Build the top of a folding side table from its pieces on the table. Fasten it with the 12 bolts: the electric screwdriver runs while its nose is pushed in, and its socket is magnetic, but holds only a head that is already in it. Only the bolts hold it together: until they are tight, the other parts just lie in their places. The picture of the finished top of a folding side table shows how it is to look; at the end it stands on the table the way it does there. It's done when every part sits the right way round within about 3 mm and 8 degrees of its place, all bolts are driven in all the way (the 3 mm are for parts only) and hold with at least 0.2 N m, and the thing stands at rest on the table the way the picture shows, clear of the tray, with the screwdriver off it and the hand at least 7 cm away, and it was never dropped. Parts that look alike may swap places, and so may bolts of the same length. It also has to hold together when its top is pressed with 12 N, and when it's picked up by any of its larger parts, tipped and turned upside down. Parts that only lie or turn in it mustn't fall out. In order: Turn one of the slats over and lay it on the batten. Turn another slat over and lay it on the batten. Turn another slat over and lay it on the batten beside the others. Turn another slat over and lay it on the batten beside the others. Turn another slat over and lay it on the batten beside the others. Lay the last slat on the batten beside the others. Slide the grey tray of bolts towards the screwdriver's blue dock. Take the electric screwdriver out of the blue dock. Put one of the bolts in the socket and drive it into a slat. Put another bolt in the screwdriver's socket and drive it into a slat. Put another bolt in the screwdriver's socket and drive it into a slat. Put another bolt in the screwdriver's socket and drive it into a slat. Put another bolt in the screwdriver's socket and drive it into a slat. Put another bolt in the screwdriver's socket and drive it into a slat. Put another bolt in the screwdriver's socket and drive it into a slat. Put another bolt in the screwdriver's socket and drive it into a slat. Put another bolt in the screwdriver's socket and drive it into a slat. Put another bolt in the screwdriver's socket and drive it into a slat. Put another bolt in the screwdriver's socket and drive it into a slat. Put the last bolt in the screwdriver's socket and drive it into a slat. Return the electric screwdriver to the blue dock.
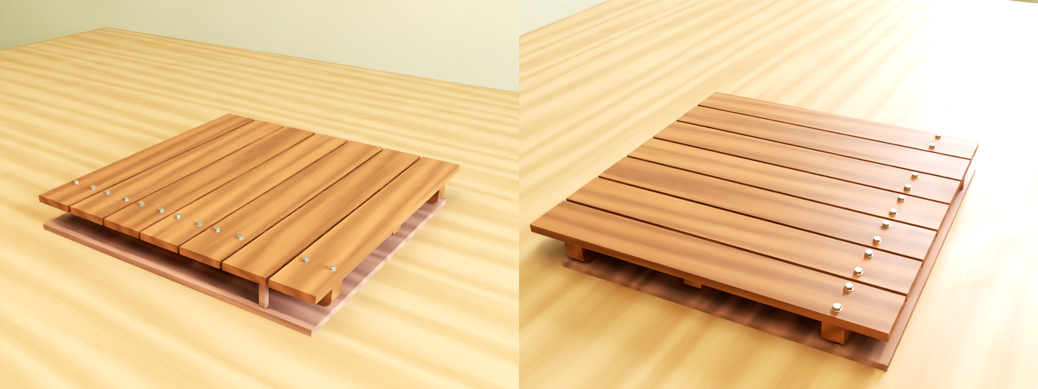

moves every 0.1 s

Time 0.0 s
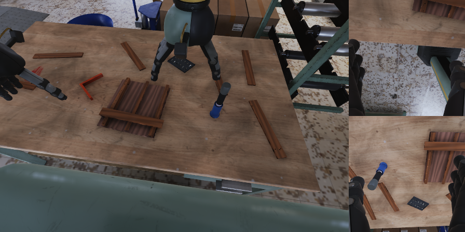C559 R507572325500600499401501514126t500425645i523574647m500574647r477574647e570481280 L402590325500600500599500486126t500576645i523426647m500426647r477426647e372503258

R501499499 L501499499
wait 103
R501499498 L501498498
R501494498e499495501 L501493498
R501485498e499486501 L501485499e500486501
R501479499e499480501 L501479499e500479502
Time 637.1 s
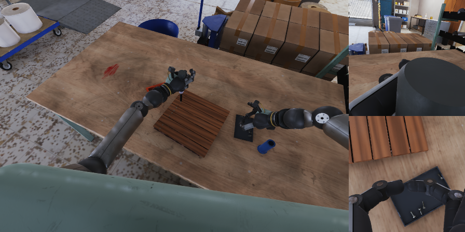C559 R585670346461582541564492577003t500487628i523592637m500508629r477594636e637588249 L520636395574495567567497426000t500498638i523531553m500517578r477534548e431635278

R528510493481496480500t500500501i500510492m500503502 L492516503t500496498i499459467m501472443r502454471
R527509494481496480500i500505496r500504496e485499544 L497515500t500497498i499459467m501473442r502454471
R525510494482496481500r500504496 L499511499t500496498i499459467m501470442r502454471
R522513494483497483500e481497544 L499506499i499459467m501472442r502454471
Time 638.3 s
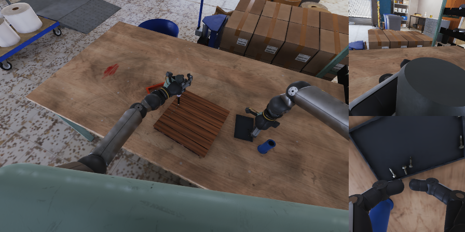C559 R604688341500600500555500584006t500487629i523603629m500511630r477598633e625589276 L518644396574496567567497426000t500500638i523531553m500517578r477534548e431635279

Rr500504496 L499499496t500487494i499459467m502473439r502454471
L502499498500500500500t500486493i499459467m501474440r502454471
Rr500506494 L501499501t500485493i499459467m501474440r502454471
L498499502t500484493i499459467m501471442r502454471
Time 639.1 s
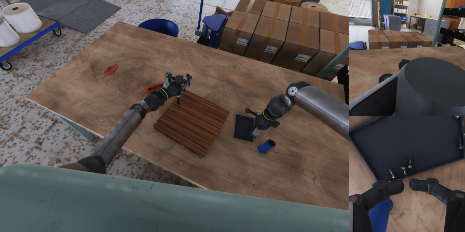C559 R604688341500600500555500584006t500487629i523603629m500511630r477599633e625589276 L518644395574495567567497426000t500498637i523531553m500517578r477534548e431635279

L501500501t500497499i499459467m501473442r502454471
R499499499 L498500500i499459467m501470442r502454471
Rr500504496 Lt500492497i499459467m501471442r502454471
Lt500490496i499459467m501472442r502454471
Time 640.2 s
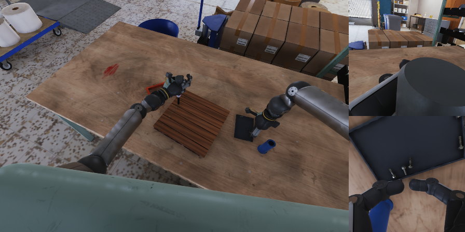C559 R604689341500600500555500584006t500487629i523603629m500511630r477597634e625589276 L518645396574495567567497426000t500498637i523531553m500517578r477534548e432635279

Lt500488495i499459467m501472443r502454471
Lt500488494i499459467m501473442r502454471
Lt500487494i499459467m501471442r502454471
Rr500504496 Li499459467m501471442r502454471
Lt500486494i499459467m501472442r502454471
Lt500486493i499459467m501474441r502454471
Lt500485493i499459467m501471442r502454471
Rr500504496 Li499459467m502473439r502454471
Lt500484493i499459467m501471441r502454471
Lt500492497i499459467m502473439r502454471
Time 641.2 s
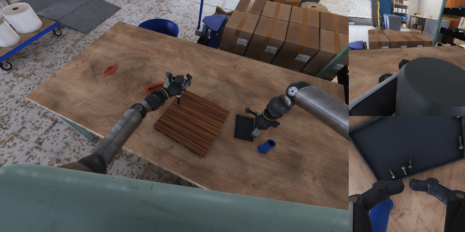C559 R604689341500600500555500584006t500487629i523603629m500511630r477597634e625589276 L518645396574495567567497426000t500498637i523531553m500517578r477534548e432635279

Lt500496498i499459467m501471441r502454471
Rr500504497 Lt500497498i499459467m502473439r502454471
Lt500496498i499459467m501471441r502454471
Lt500492497i499459467m501471441r502454471
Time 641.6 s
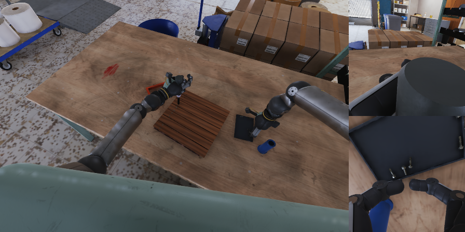C559 R604689341500600500555500584006t500487629i523603629m500511630r477599633e625589276 L518645396574495567567497426000t500502638i523531553m500517578r477534548e432635279

Rr500504496 Lt500490496i499459467m501472442r502454471
Lt500489496i499459467m501470442r502454471
Rr500504497 Lt500488495i499459467m501471442r502454471
Rr500502498 L499500499t500488495i499459467m501472442r502454471
Rr500504496 L499504499t500487495i499459467m501473442r502454471
Rr500502498 L499507499t500487494i499459467m501470442r502454471
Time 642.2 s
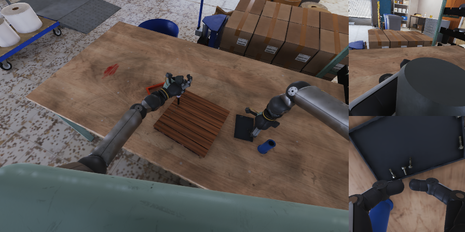C559 R604689341500600500555500584006t500487629i523603629m500511630r477601630e625589276 L518646396574495567567497426000t500500638i523531553m500517578r477534548e432635279

L499508499t500486494i499459467m501471442r502454471
L499509499t500488495i499459467m501472443r502454471
L500508499t500488495i499459467m501473442r502454471
L500506500t500487494i499459467m501471442r502454471
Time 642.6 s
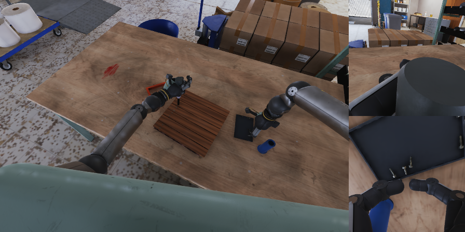C559 R604689342500600500555500584006t500487629i523603629m500511630r477603629e625589277 L519647397574496567567497426000t500499638i523531553m500517578r477534548e432635280

Li499459467m501471442r502454471
L499504499t500486493i499459467m501472442r502454471
Lt500485493i499459467m502474441r502454471
Li498459467m501471442r502454471
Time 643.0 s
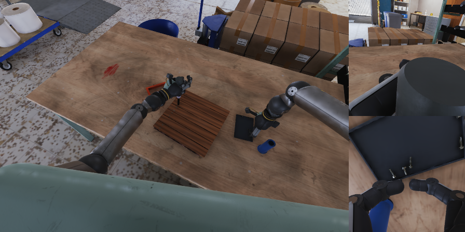C559 R604689342500600500555500584006t500487629i523603629m500511630r477603629e625589277 L519648397574497567567497426000t500498638i523531553m500517578r477534548e432635280

Lt500485493i498459467m502473440r502454471
Lt500484492i498459467m502474440r502454471
Lt500488494i498459467m502474441r502454471
Lt500495498i498459467m501472443r502454471
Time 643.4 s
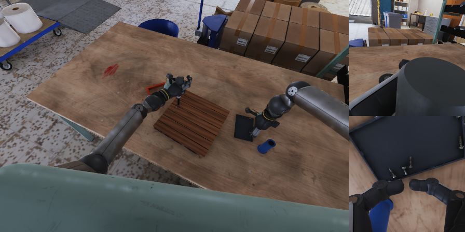C559 R604689342500600500555500584006t500487629i523603629m500511630r477603629e625589277 L519648397574497567567497426000t500498637i523531553m500517578r477534548e432635280

Lt500497499i498459467m502472439r502454471e514502496
Li498459467m501471441r502454471
R499500499500498500500 Li498459467m501471442r502454471
R499501499501496500500 L499504498t500493497i498459467m501472442r502454471
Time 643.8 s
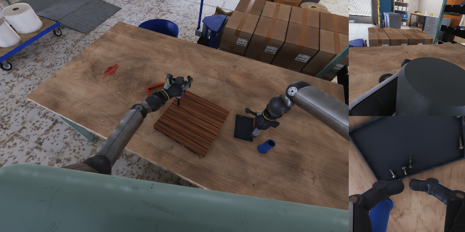C559 R604689342500600500554500584006t500487629i523603629m500511630r477603629e625589277 L519648397574497567567497426000t500502639i523531553m500517578r477534548e435635279

R498502499501494499500 Lt500491497i498459467m501472442r502454471
R498503499502492499500 Lt500490496i498459467m501470442r502454471
R497504500502491499500 Lt500489496i498459467m501471442r502454471
R498505499502491499500 L499504498t500489495i498459467m501472442r502454471
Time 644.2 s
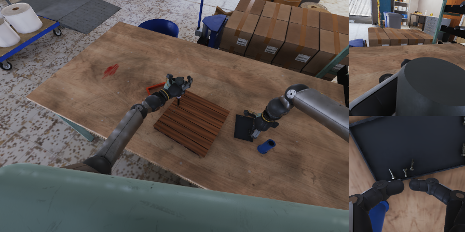C559 R604690342500600503546498589006t500487629i523603629m500511630r477603629e625589276 L519648397574497567567497426000t500501639i523531553m500517578r477534548e436635279

R497505500502493499500 Lt500488495i498459467m502472439r502454471
R498504499501495499500e499499502 Lt500487494i498459467m502473439r502454471
R499504499501496499500 Lt500487494i498459467m502474440r502454471
R499504500 L499505498t500486493i498459467m502474440r502454471
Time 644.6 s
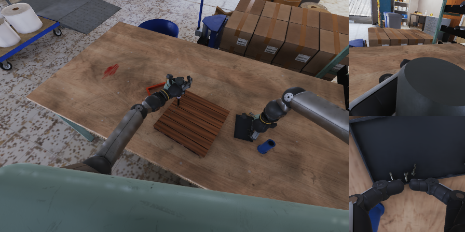C559 R604693342502600505536495593006t500487629i523603629m500511630r477603629e625589275 L519648397574497567567497426000t500500638i523531553m500517578r477534548e435635279

R499504499500500500500 Lt500486493i498459467m501471442r502454471
R499503499 Lt500485493i498459467m501471441r502454471
Lt500485493i498459467m501472442r502454471
R499499499 Lt500484493i498459467m502474441r502454471
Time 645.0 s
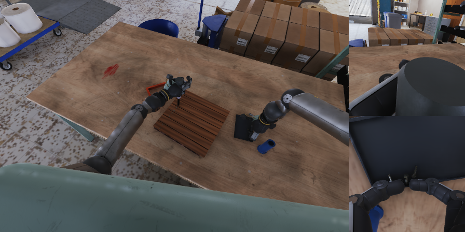C559 R604695342502600505536495593005t500487628i523603629m500511630r477603629e625590276 L519648397574497567567497426000t500498637i523531553m500517578r477534548e436635279

Rt500500501 Li498459467m501471442r502454471
Lt500487494i498459467m501471442r502454471
Lt500494498i498459467m502473440r502454471
Rt500500501 Lt500496498i498459467m501471442r502454471
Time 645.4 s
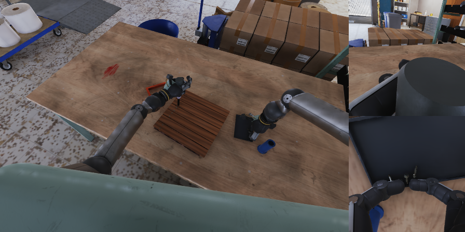C559 R604694342502600505536495593005t500488629i523603629m500511630r477603629e625590275 L519648397574497567567497426000t500498637i523531553m500517578r477534548e436635279

Lt500497499i498459467m501471442r502454471
Lt500496498i498459467m501472442r502454471
Rt500502500m500498500 Lt500494498i498459467m501470442r502454471
R500500500t500505500m500495500 L499504499t500493497i498459467m501471442r502454471
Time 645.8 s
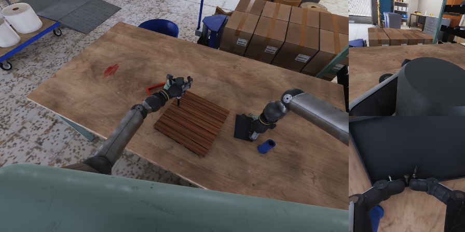C559 R604694342502600505536495593005t500488629i523603629m500511630r477603629e625590275 L519648397574497567567497426000t500502639i523531553m500517578r477534548e436635279

R499501500 Lt500491497i498459467m501472442r502454471
R497500500t500504500m500495500 L499504498t500490496i498459467m501472442r502454471
R496500499t500500499m500498499r500499501 Lt500489496i498459467m502472439r502454471
R495499499t500502498i500497502m500495497r500496504 Lt500489495i498459467m502473439r502454471
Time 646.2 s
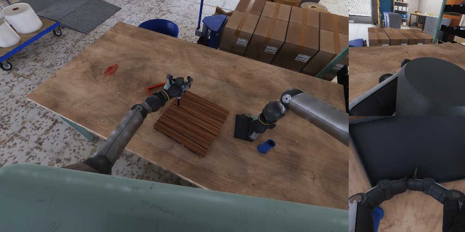C559 R603695342502600505536495593000t500492629i523603629m500507631r477603629e625590276 L519649397574497567567497426000t500501638i523531553m500517578r477534548e436635279

R495500499t500504498i500493506m500493496r500494505 L499505498t500488495i498459467m502474440r502454471
R495500500t500504498r500494505 Lt500487494i498459467m502474440r502454471
R496500500i500494505r500494505 Lt500487494i498459467m501471442r502454471
R496500500i500494505r500494505 Lt500486494i498459467m502471441r502454471
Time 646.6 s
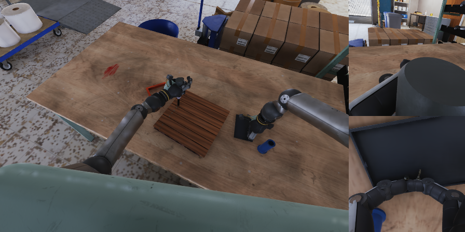C559 R601695342502600505536495593000t500492628i523596635m500505630r477597634e624591276 L519649397574497567567497426000t500500638i523531553m500517578r477534548e436635279

R495500499i500493505r500493505 Lt500486494i498459467m501472442r502454471
R495500499i500493505r500494504 Lt500485493i498459467m501473442r502454471
R495500499i500495504 Lt500485493i498459467m501470442r502454471
R494501499i500495503r500495503 L499505499t500484492i498459467m501471442r502454471
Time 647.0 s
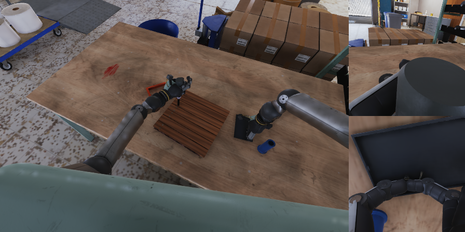C559 R600695342502600505536494593000t500492628i523592638m500505630r477591639e624591276 L519649397574497567567497426000t500498637i523531553m500517578r477534548e436635279

Ri500498501m500495497 Lt500484492i498459467m502473440r502454471
R496500500t500501499i500504497m500498498r500500499 Lt500489495i498459467m501471442r502454471
R497500499t500498500i500510492m500503500r500504497 Lt500495498i498459467m502472442r502454471
Rt500496500i500513490m500505500r500509493 L498504498t500497499i498459467m502473440r502454471
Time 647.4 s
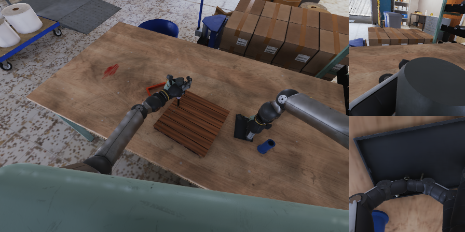C559 R599695342502600506537494593000t500492629i523589640m500506630r477591638e624591276 L519649397574497567567497426000t500498637i523531553m500517578r477534548e436635279

Rt500502501i500513490m500498501r500510492 Li498459467m501471442r502454471
R499498500t500501500m500498500r500507494 Lt500495498i498459467m501472443r502454471
Rt500503498i500504497m500495498r500500501 Lt500493497i498459467m501472443r502454471
Rt500504498i500496503m500494497r500494505 Lt500492497i498459467m502472440r502454471
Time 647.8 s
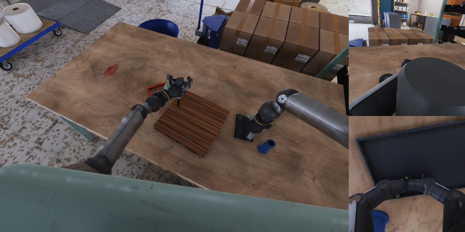C559 R599695342502600505536495593000t500491629i523601630m500506630r477601630e624591276 L519649397574497567567497426000t500502639i523531553m500517578r477534548e436635279

Rt500504498i500493506 Lt500491496i498459467m502472440r502454471
Ri500491507r500494505 Lt500490496i498459467m502474441r502454471
Rr500493505 Lt500489496i498459467m502470442r502454471
Ri500496503r500493504e491529486 Lt500488495i498459467m502471442r502454471
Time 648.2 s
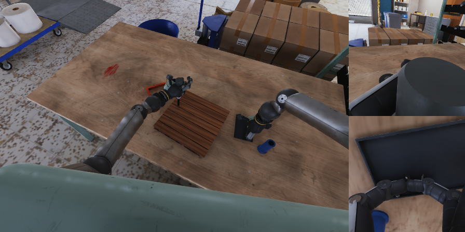C559 R599695342502600505536495593000t500492629i523593637m500506630r477595636e624591277 L519649397574497567567497426000t500501638i523531553m500517578r477534548e436635279

Ri500497502r500493504 Lt500488495i498459467m501472442r502454471
Ri500497502r500493504 Lt500487495i498459467m501473442r502454471
Ri500498501r500493504 Lt500487494i498459467m501470442r502454471
Ri500498501r500493504 Lt500486494i498459467m501471442r502454471
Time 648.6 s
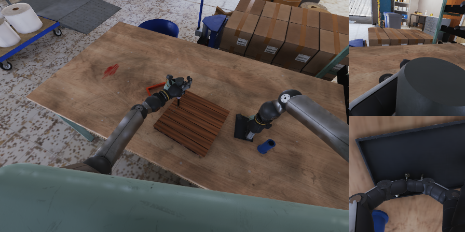C559 R599694342502600506536494593000t500492629i523589640m500506630r477589639e622598273 L519649397574497567567497426000t500500638i523531553m500517578r477534548e436635279

R498501499i500498501r500493504 Lt500485493i498459467m501472443r502454471
R497501499i500497502r500493504 Lt500485493i498459467m501473442r502454471
R496501500i500496502 Lt500484492i498459467m501471442r502454471
R496501500i500497501r500495503 Lt500484492i498459467m502471442r502454471
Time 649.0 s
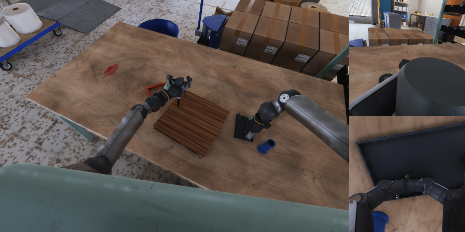C559 R598694343502600506536494593000t500492629i523585642m500506630r477589639e621598273 L519649397574497567567497426000t500498637i523531553m500517578r477534548e436635279

Rt500501499i500502499m500498499r500499500 Lt500485493i498459467m502473440r502454471
Rt500498500i500508495m500502500r500505497 Lt500494497i498459467m501471442r502454471
R498500499t500496501i500515490m500505501r500510494 Lt500496498i498459467m502472442r502454471
Rt500496500i500514489r500511493 Lt500497499i498459467m502473440r502454471
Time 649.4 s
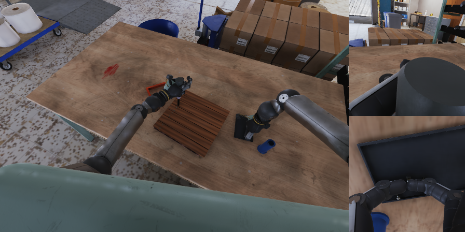C559 R597695342502600505536494593001t500490629i523595636m500508630r477596635e621599273 L519649397574497567567497426000t500500638i523531553m500517578r477534548e436635279

R499500500i500509493r500510492 Lt500493498i498459467m502474440r502454471
Ri500506495r500505495 Lt500491497i498459467m502474440r502454471
R499500499 Lt500490496i498459467m502471442r502454471
Ri500501499r500502498 Lt500489495i498459467m502472440r502454471
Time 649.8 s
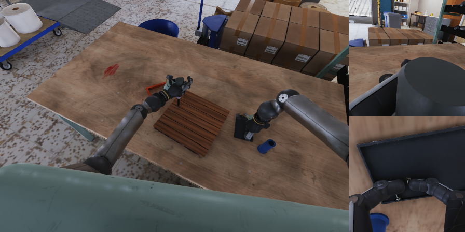C559 R597695342502600505536495593005t500488629i523602629m500510631r477600631e621599274 L519649397574497567567497426000t500501639i523531553m500517578r477534548e436635279

R500500499r500504496 Lt500488495i498459467m502474441r502454471
R500501500t500502500m500498500r500503497 Lt500487494i498459467m502471442r502454471
Rt500505501m500495500 Lt500487494i498459467m502471441r502454471
R499500499t500505500m500495500 Lt500486494i498459467m501472442r502454471
